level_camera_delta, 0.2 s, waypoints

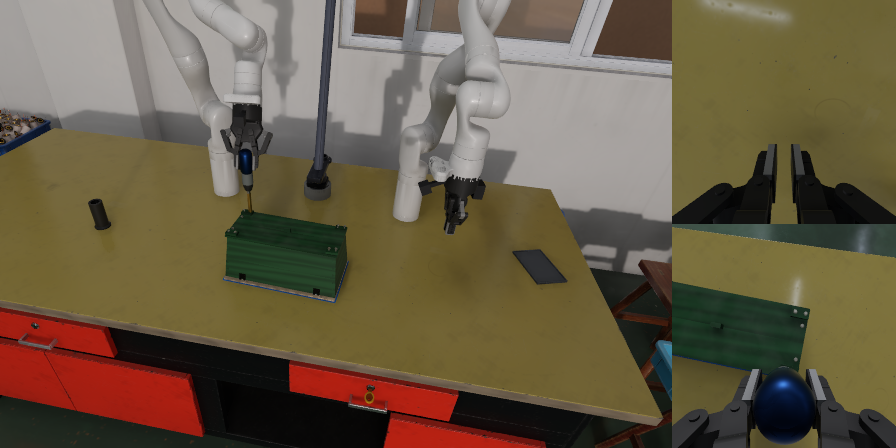R -212 507 990, -2 90 -43, -100 0 3, 35. L 310 577 836, 0 100 0, 0 0 100, 11. Camera 809, 3 58 82, 100 -5 0

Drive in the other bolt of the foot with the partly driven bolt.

R500503501500501499490 L500500500
